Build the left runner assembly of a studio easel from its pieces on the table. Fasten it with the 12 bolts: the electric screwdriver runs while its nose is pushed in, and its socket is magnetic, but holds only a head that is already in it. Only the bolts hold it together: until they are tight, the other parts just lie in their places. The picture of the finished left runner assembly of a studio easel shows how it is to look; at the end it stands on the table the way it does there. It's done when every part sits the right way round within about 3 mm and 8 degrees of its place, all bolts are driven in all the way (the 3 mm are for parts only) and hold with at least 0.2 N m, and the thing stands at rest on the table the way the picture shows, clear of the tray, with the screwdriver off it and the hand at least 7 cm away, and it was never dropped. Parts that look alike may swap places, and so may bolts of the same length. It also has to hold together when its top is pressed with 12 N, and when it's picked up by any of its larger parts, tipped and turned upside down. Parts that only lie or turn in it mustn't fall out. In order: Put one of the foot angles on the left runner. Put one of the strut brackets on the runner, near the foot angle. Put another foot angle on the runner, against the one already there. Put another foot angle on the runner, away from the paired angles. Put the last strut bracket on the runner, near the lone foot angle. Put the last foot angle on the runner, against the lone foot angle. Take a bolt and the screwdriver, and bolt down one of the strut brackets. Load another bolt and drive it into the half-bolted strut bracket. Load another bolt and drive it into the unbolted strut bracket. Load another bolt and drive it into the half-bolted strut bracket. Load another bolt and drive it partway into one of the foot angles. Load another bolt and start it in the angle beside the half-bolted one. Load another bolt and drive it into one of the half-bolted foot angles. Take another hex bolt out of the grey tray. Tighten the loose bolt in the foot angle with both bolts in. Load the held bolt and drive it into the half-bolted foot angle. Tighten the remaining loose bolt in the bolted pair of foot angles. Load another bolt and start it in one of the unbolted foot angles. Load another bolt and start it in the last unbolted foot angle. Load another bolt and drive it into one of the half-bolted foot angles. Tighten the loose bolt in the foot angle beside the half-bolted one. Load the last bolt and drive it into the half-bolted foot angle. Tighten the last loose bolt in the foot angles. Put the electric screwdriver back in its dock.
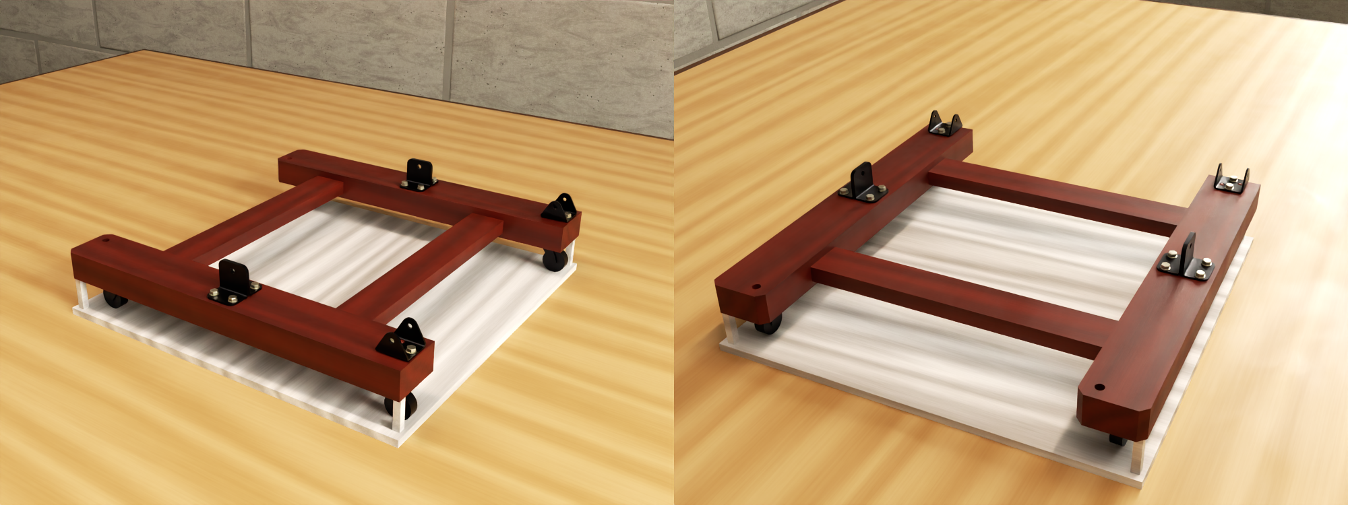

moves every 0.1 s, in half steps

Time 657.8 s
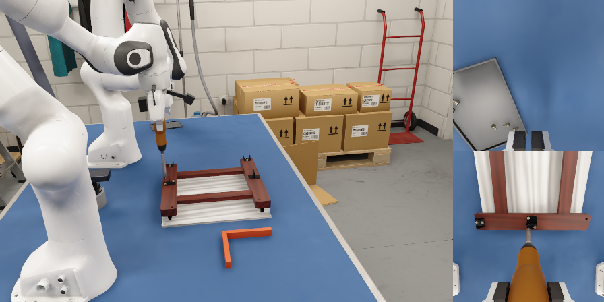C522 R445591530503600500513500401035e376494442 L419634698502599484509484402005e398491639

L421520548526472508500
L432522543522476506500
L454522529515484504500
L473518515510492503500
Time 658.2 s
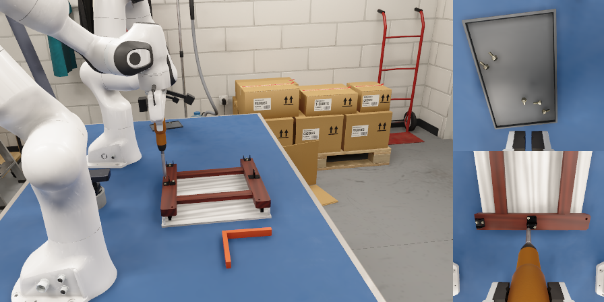C522 R445591530503600500513500401035e376494442 L407638705501600498525498403005e398493645

L488510507
hold
L500502500501500502500
hold
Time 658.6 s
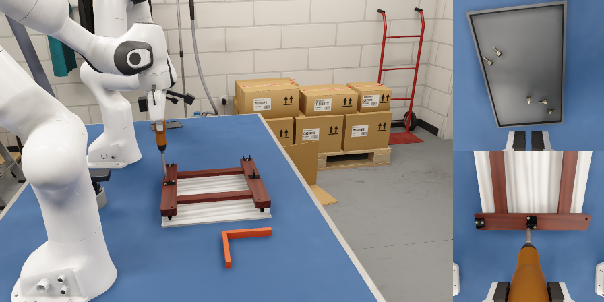C522 R445591530503600500513499401035e376494442 L405639706500600500525500403005e398494647

hold
hold
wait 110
R500502500 L501502502
R502508499501500502500 L507508502500498500500
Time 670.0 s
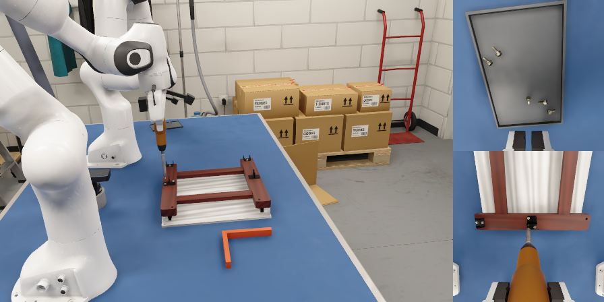C522 R445591530503600500513500401035e376494442 L406639706499600500525500403005e398494647

R502512499 L512516503500498500503
R500512500 L518526504500498500500e525518527
R500508500 L519532506500498500504
R502504499 L518530507500498500500e530522530
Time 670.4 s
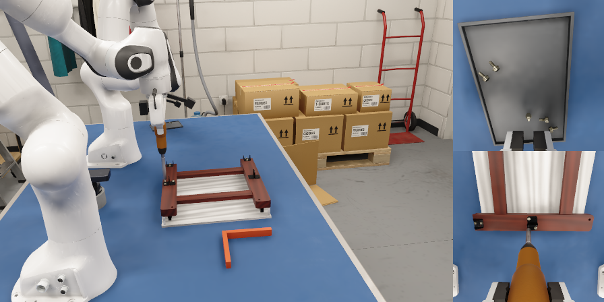C522 R445594530502600500513500401035e378493443 L409644707500600500527500404009e403497652

R502502499 L511524504
R500502500 L506514501e517512513
L502508499
R500502500 L500508500e511506504
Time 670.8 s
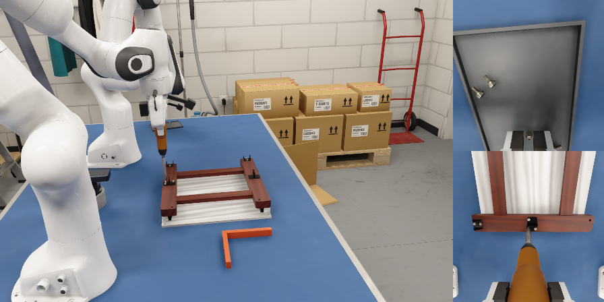C522 R445594530502600500513500401035e378493443 L411648707500600500528500404009e406500655

R498504501 L499508498
R498504504497500500500 L502506499
R496506505496500498500 L500504500
L499506498
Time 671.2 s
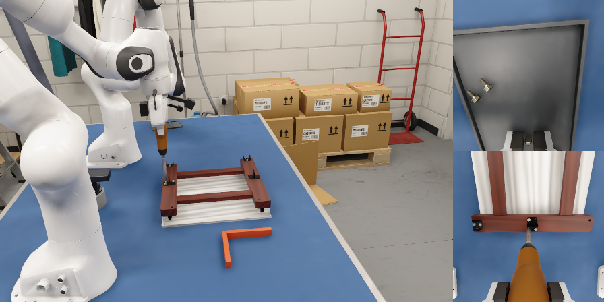C522 R445595531503600499513498401035e379493445 L411649707500600500528500404009e407501657

hold
hold
hold
L500500500500500500491
